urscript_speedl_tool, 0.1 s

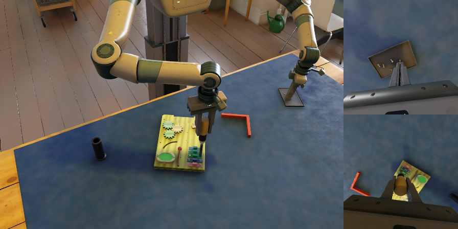R 118 791 731, 0 100 0, -96 0 -28, 34. L 607 960 1122, -9 100 2, -25 -1 -97, 2. Base. Camera 1736, 0 69 72, 100 0 0

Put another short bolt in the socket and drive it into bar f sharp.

speedl(in_tool([0.000, 0.001, 0.008, 0.00, 0.00, 0.00]), a=5) # right
rq_move(254) # right
speedl(in_tool([0.000, 0.000, 0.000, 0.00, 0.00, 0.00]), a=5) # left
rq_move(255) # left
set_base([0.000, 0.000, 0.00])
